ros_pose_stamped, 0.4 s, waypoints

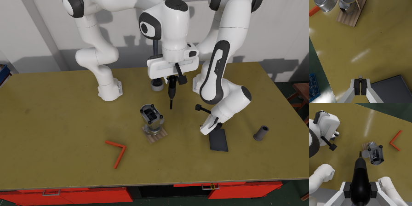R 432 62 434, 1 0 -100, 25 -97 1, 32. L 475 234 132, 0 -50 -86, -79 53 -31, 2. Camera 969 -6 884, -67 -2 -74, 2 100 -4
right_pose: {position: {x: 0.4321, y: 0.0624, z: 0.4339}, orientation: {x: 0.992, y: 0.128, z: 0.005, w: 0.003}}
right_gripper: {position: 0.0322}
left_pose: {position: {x: 0.4750, y: 0.2336, z: 0.1320}, orientation: {x: 0.422, y: -0.868, z: 0.234, w: 0.113}}
left_gripper: {position: 0.0017}

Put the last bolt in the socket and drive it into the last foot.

right_pose: {position: {x: 0.4284, y: 0.0750, z: 0.4329}, orientation: {x: 0.992, y: 0.128, z: 0.005, w: 0.002}}
right_gripper: {position: 0.0004}
left_pose: {position: {x: 0.4497, y: 0.1861, z: 0.1640}, orientation: {x: 0.508, y: -0.742, z: 0.358, w: 0.251}}
left_gripper: {position: 0.0001}
